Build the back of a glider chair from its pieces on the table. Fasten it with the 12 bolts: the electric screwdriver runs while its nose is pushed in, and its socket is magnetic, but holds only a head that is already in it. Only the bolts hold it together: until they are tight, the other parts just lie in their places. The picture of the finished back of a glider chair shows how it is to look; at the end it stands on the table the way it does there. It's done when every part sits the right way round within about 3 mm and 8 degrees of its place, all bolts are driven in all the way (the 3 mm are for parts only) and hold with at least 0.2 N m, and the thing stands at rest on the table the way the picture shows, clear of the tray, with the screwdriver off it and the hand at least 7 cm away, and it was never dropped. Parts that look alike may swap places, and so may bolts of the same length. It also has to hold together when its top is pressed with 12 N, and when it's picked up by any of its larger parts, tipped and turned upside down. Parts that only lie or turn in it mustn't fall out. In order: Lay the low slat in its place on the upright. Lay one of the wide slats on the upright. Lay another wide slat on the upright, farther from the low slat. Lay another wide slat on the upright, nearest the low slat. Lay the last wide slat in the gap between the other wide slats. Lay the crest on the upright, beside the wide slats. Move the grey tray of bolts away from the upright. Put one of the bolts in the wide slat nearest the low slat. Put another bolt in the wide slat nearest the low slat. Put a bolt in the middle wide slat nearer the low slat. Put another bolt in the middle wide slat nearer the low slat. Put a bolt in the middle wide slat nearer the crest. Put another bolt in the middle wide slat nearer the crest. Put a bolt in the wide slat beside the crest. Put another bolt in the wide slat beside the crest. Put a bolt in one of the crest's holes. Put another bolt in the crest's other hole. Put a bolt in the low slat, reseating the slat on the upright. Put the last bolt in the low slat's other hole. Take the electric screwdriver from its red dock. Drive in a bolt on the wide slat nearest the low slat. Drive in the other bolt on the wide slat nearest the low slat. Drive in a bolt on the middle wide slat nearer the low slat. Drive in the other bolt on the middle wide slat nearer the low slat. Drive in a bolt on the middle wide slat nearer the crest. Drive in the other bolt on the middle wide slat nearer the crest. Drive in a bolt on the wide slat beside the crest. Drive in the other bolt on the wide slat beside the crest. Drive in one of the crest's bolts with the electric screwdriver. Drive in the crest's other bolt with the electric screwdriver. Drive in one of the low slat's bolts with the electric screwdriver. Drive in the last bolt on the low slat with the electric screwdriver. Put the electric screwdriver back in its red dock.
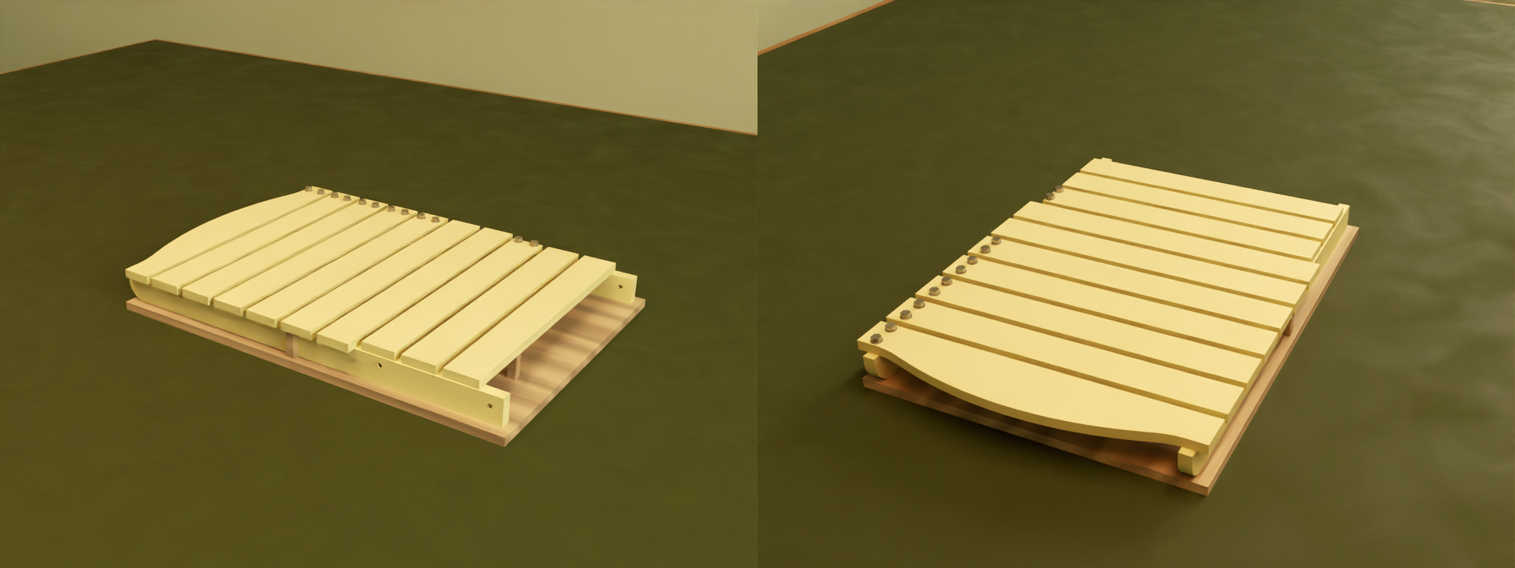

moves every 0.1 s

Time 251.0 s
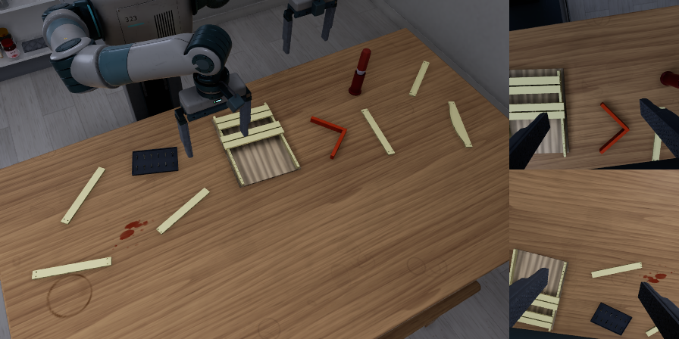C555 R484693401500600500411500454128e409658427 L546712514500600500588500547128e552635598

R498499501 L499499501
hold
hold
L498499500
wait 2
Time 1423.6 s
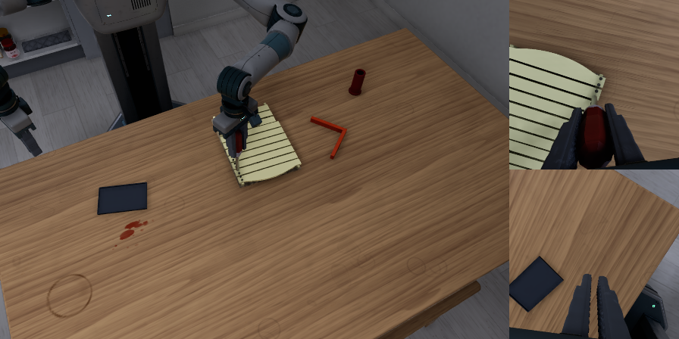C555 R357731421500600501426500567010e277661450 L494750438502600499433500426032e529694515

L500502501
hold
L500503501
hold
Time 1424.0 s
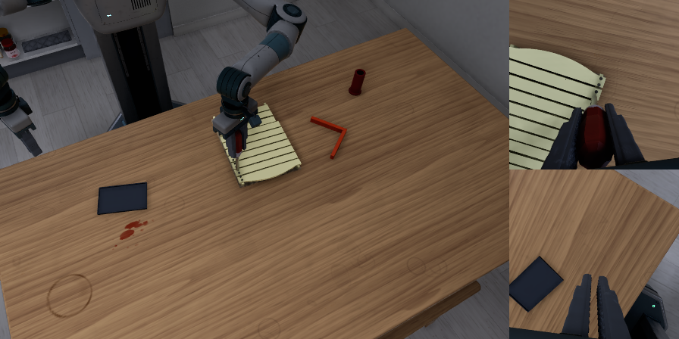C555 R357731421500600501426500567010e277661450 L494750438502600499433500426032e529694515

hold
hold
hold
L500503501
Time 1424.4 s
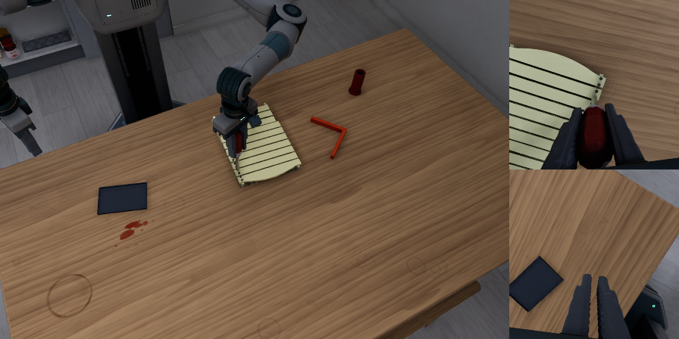C555 R357731421500600501426500567010e277661450 L494750438502600499433500426032e529694515

hold
hold
hold
L500503501
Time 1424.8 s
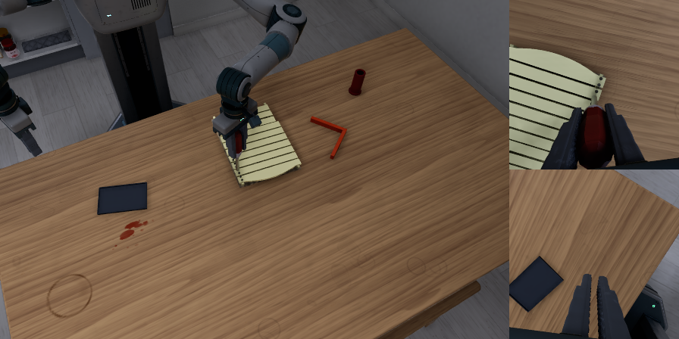C555 R357731421500600501426500567010e277661450 L494750438502600499433501426032e529694515

hold
hold
hold
L500503501
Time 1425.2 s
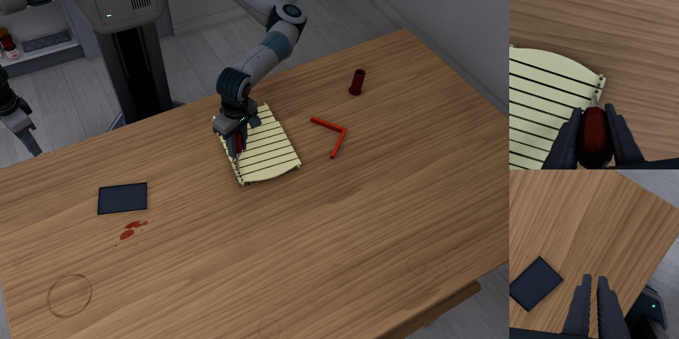C555 R357731421500600501426500567010e277661450 L494750438502600499433501426032e529694515

hold
hold
L500503501
hold
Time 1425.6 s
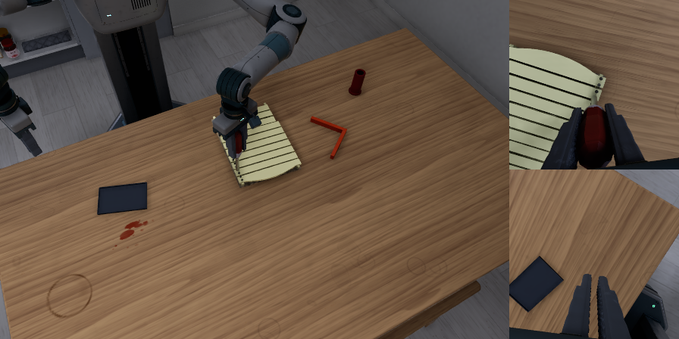C555 R357731421500600501426500567010e277661450 L494750438502600499433501426032e529694515

hold
L500503501
hold
hold
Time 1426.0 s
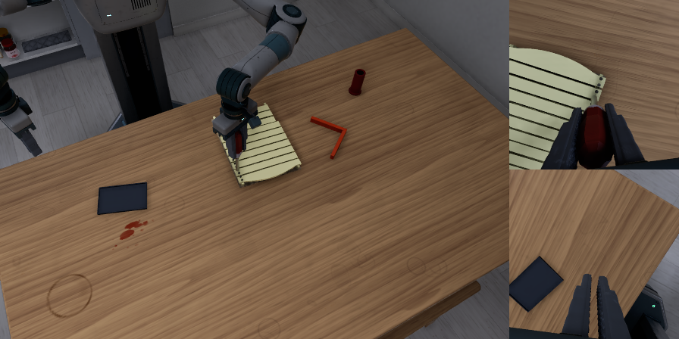C555 R357731421500600501426500567010e277661450 L494751438502600499433501426032e529694515

L500503501
hold
hold
hold
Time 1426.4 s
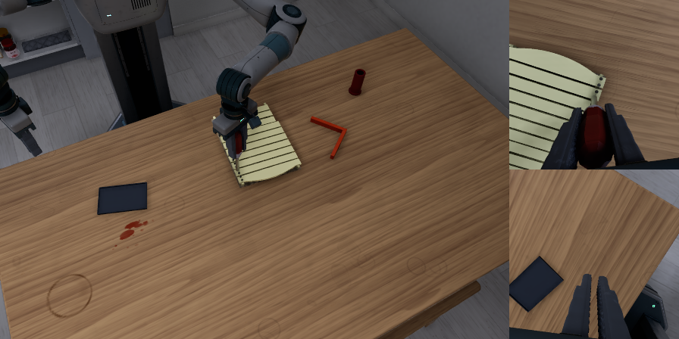C555 R357731421500600501426500567010e277661450 L494751438502600499433501426032e529694515

L500503501
hold
hold
hold
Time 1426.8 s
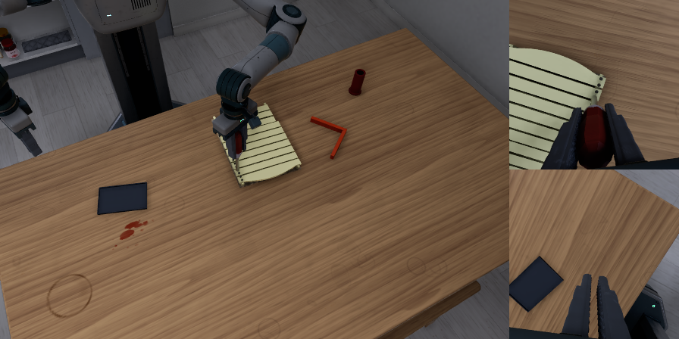C555 R357731421500600501426500567010e277661450 L494751438502600499433501426032e529694515

L501503501
hold
hold
L500503501
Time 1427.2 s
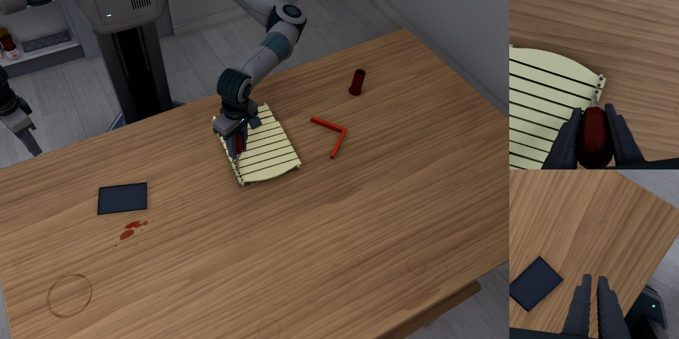C555 R357731421500600501426500567010e277661450 L494751438502600499433500426032e529694515

hold
hold
L500503501
hold
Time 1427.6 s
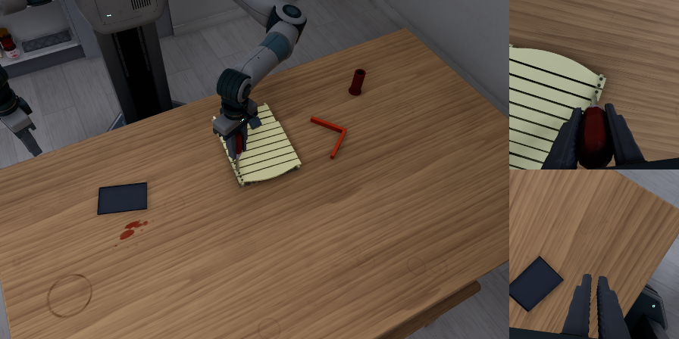C555 R357731421500600501426500567010e277661450 L494751438502600499433501426032e529694515

hold
hold
hold
L500503501
